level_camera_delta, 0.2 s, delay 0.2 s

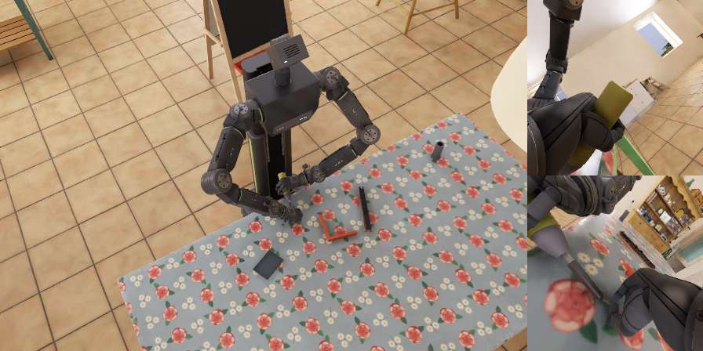R 33 1749 1062, 10 99 3, 97 -11 20, 0, tips 14 33 90, 16 41 91, 5 38 53, -9 36 47, -19 35 43. L -43 1735 1226, -65 75 -12, 71 66 23, 0, tips 14 -36 101, 18 -41 105, 5 -36 101, -10 -38 103, -23 -39 90. Base. Camera 2513, -5 80 60, 100 6 0

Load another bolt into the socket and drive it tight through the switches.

R500500500500500500501t501505498i501496498r500500500l500500500 L504500498500500500500t502478489i497526484m499503498r500500500l499502500 B500500500
